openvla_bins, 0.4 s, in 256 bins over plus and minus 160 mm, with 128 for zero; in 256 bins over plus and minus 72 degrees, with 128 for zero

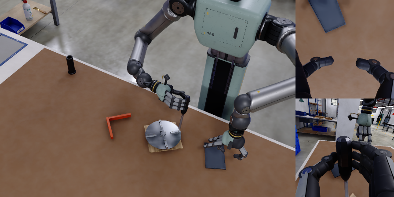R 172 16 1686, 81 45 -36, -56 42 -72, 23, tips 0 -21 145, 23 20 146, 0 19 146, -23 18 147. L 350 241 1556, -2 69 73, 86 38 -33, 40, tips 0 30 129, 23 -98 133, 0 -28 131, -23 -103 129. Base. Camera 1477, 2 -68 -73

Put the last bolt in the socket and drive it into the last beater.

117 137 131 141 134 124 15 128 128 128 128 128 128 128 128 128 128 128 128 130 126 128 128 128 128 82 128 128 128 128 128 128 128 128 128 128 128 128 128 128 128
